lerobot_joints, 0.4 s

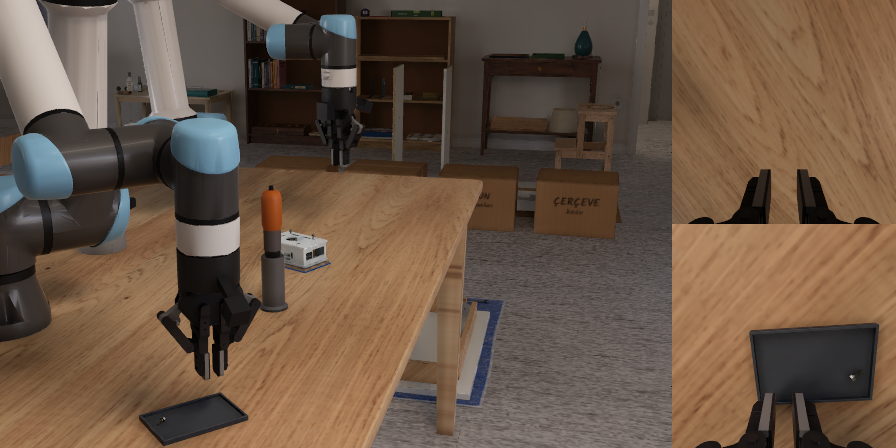R joints -40 12 119 127 89 5, 506 -614 79, -5 6 -100, -71 -71 -1, 12. L joints 4 -7 124 116 90 64, 446 260 171, 1 0 -100, 87 -50 1, 18. Camera 910 -1528 524, -25 93 -27, 97 26 0
{"right_j1.pos": -40.3, "right_j2.pos": 11.7, "right_j3.pos": 118.8, "right_j4.pos": 126.6, "right_j5.pos": 89.3, "right_j6.pos": 4.7, "right_grip.pos": 14, "left_j1.pos": 4.1, "left_j2.pos": -7.4, "left_j3.pos": 123.6, "left_j4.pos": 116.2, "left_j5.pos": 90.0, "left_j6.pos": 64.2, "left_grip.pos": 21}

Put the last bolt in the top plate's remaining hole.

{"right_j1.pos": -43.0, "right_j2.pos": 11.6, "right_j3.pos": 120.5, "right_j4.pos": 132.2, "right_j5.pos": 90.1, "right_j6.pos": 1.6, "right_grip.pos": 14, "left_j1.pos": 4.2, "left_j2.pos": -7.3, "left_j3.pos": 123.6, "left_j4.pos": 116.2, "left_j5.pos": 90.1, "left_j6.pos": 64.3, "left_grip.pos": 21}
